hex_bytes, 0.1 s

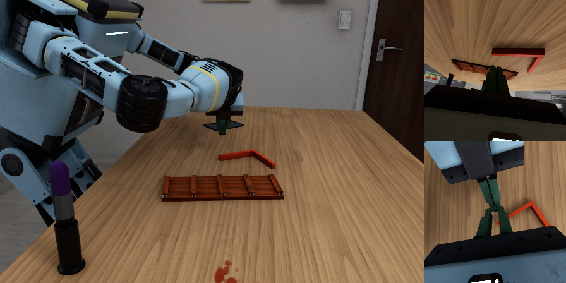R 37 318 1099, -2 82 57, 100 0 4, 15. L 37 345 1122, 3 75 -66, 100 0 5, 2. Base. Camera 431, 0 32 95, 100 -1 0

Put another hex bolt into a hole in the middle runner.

8057FF828800800800DD2800800800800800800FFC800800800
